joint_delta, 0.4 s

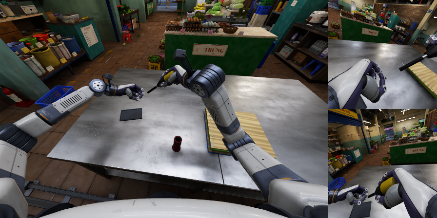R joints 46 15 -32 125 25 -88 81, 546 3 318, 27 71 -65, 96 -23 14, 27, tips 15 24 124, 23 65 125, 5 67 125, -10 43 56, -22 42 51. L joints 60 51 -65 89 118 -43 13, 589 120 180, -28 -77 -57, -94 34 0, 0, tips 18 -41 106, 20 -53 107, 6 -45 65, -10 -42 57, -22 -41 52. Torso joints 647. Base. Head 0 48. Camera 129 0 597, 67 0 -74, 0 -100 0

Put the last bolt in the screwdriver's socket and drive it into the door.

R491490483488478516502485t502529490i499487495m500486494r500500500l501499501 L500500500501500500500500t500498498i500503498m500500500r500500500l500500500 B500500500
